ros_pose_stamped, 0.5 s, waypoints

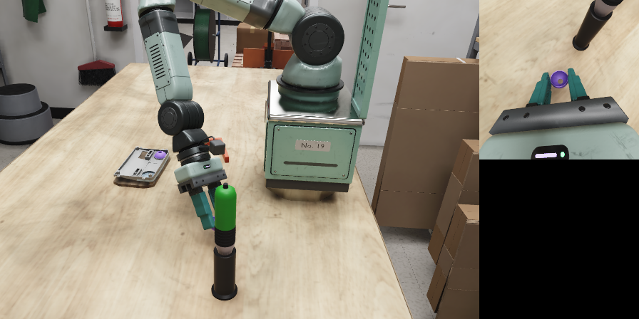R 192 276 64, -38 49 -78, 59 78 19, 35. Camera 110 936 563, 5 -88 -47, -100 -7 3
pose: {position: {x: 0.1917, y: 0.2757, z: 0.0643}, orientation: {x: -0.271, y: -0.905, z: -0.188, w: 0.269}}
gripper: {position: 0.0347}

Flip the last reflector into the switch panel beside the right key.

pose: {position: {x: 0.3298, y: 0.1400, z: 0.0648}, orientation: {x: -0.395, y: -0.894, z: -0.179, w: 0.114}}
gripper: {position: 0.0322}
